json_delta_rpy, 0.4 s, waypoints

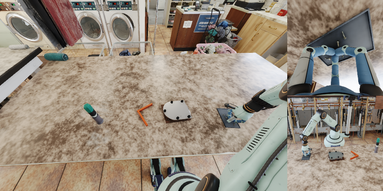R 311 -408 6, -1 1 -100, 42 -91 -1, 0, tips 0 -9 132, 7 4 131, -7 4 133. Base. Camera 57 207 639, 62 -3 -78, -4 -100 0

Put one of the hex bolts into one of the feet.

{"arm": {"position": {"x": 3.9, "y": 0.7, "z": 0.2}, "rotation": {"roll": 0.0, "pitch": 0.0, "yaw": -3.6}, "thumb": {"thumb_x": 0.0, "thumb_y": 2.2, "thumb_z": -1.0}, "index": {"index_x": -1.3, "index_y": -0.9, "index_z": -0.8}, "middle": {"middle_x": 2.8, "middle_y": -1.6, "middle_z": -1.9}}, "base": {"forward": 0.0, "left": -0.2, "turn_left": 0.0}}
